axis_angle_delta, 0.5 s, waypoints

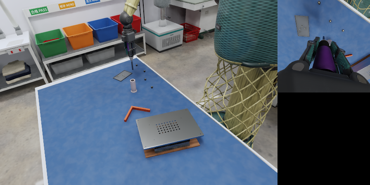R 740 -144 277, 0 0 -100, -55 83 0, 34. Base. Camera 724 1043 831, -1 -79 -61, -99 8 -9

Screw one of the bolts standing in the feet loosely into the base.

position: -1.2 -11.2 -2.8; rotation: -0.02 0.01 -1.00 33.5; gripper: 2.5
base: 0.0 0.0 0.0
